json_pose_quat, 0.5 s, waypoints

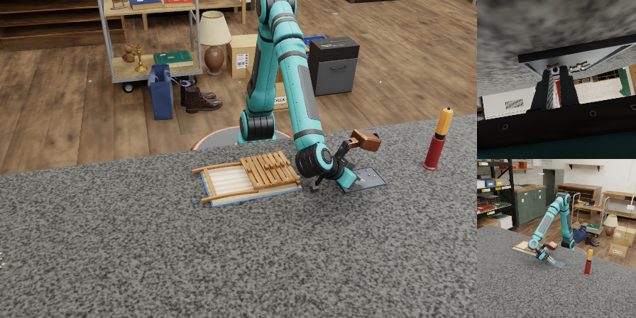R 692 -50 18, 10 81 -58, -99 13 -1, 11. Base. Camera 1378 -928 855, -69 43 -58, 53 85 0
{"arm": {"position": [0.692, -0.050, 0.018], "rotation": [0.345, -0.589, 0.666, 0.301], "gripper": 0.011}, "base": [0.000, 0.000, 0.000]}

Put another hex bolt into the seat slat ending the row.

{"arm": {"position": [0.691, -0.051, 0.033], "rotation": [0.345, -0.580, 0.676, 0.297], "gripper": 0.000}}
